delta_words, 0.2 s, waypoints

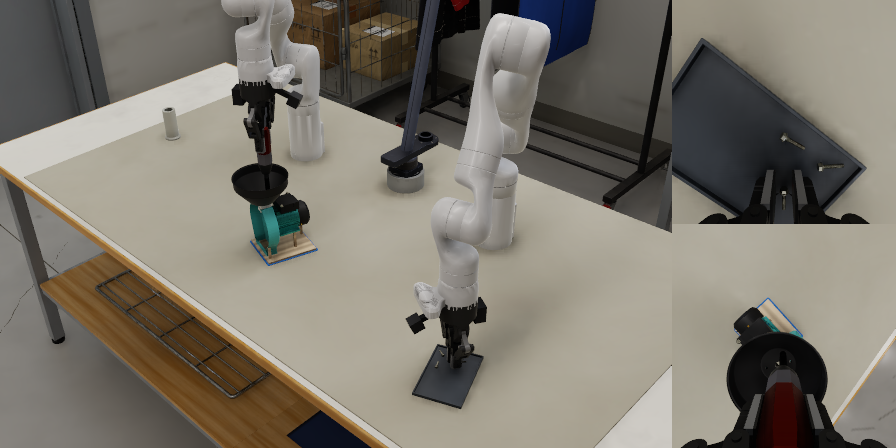R -191 788 1569, 0 100 -1, -27 -1 -96, 30. L 188 1066 1166, 0 100 0, -24 0 97, 12. Camera 1095, -2 54 84, 100 4 0

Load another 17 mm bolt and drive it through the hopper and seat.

R up 1 tipaway 0 close 11 L tipaway 0
